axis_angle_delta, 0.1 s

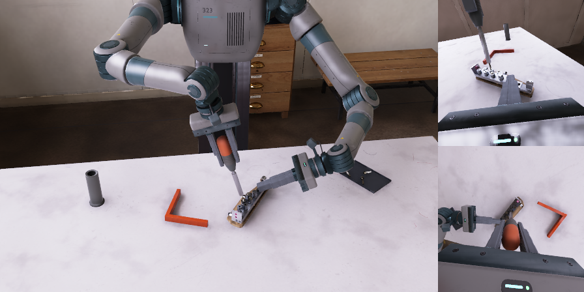R 696 4 199, -4 27 -96, 3 -96 -27, 35. L 630 109 42, 3 -92 -39, -100 -3 0, 0. Base. Camera 1829 -33 1032, -82 1 -57, 1 100 -1

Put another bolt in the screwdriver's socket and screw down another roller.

right position: 0.0 0.1 0.1; rotation: -1.00 0.05 0.00 1.0; gripper: 2.5
left position: -0.1 0.0 -0.5; rotation: 0.94 0.34 -0.03 0.7
base: 0.0 0.0 0.0
